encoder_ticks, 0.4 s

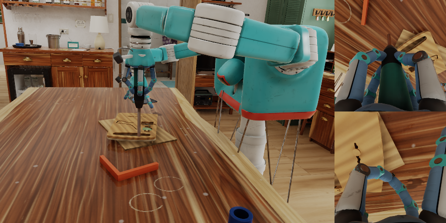R joints 62 48 -58 102 -105 94 21, 460 -208 833, -1 0 -100, -76 -65 1, 0, tips 0 -6 111, 91 0 113, 0 6 111, -89 0 115. L joints 87 53 -66 101 -82 93 69, 461 169 981, 0 -5 -100, 100 3 0, 20, tips 0 17 122, 17 0 122, 0 -16 122, -18 0 122. Torso joints 393. Base. Camera 477 953 1166, -12 -95 -30, -99 12 5
2751,2594,1390,3203,853,3115,2289,0,0,-6,111,91,0,113,0,6,111,-89,0,115,3042,2652,1295,3200,1116,3107,2829,20,0,17,122,17,0,122,0,-16,122,-18,0,122,393,0,0,2048

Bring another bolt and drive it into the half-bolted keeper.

2792,2480,1371,3140,827,3129,2421,0,0,-5,110,93,0,112,0,5,110,-92,0,112,3043,2652,1296,3200,1117,3108,2830,6,2,-7,107,-18,-7,96,8,21,93,17,-3,92,393,0,0,2048
